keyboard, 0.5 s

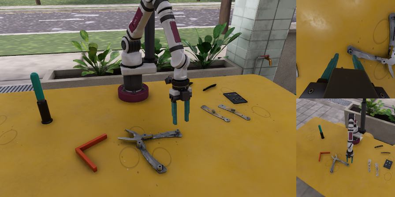R 132 489 710, 6 99 -14, -91 0 -40, 44. Camera 548, 0 48 88, 100 0 0

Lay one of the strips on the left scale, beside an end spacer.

> d58 r15 w89 i4 q24 j3
